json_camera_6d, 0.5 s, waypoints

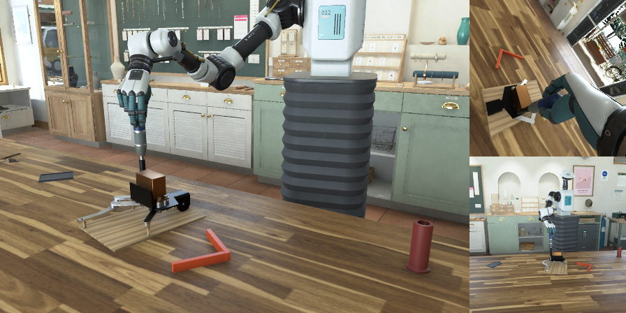R -252 -95 1112, -3 97 26, -6 26 -96, 22, tips 15 27 124, 23 62 125, 6 66 125, -10 43 55, -22 42 50. Base. Camera 474, 0 -96 -27
{"arm": {"position": [-0.252, -0.095, 1.112], "rotation": [0.998, 0.042, -0.046, -0.055, 0.258, -0.965], "gripper": 0.022, "thumb": [0.015, 0.027, 0.124], "index": [0.023, 0.062, 0.125], "middle": [0.006, 0.066, 0.125], "ring": [-0.010, 0.043, 0.055], "little": [-0.022, 0.042, 0.050]}, "base": [0.000, 0.000, 0.000]}

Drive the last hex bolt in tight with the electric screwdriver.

{"arm": {"position": [-0.252, -0.089, 1.114], "rotation": [0.998, 0.042, -0.045, -0.055, 0.260, -0.964], "gripper": 0.007, "thumb": [0.018, 0.062, 0.110], "index": [0.021, 0.049, 0.120], "middle": [0.005, 0.047, 0.116], "ring": [-0.010, 0.042, 0.056], "little": [-0.021, 0.042, 0.050]}, "base": [0.000, 0.000, 0.000]}
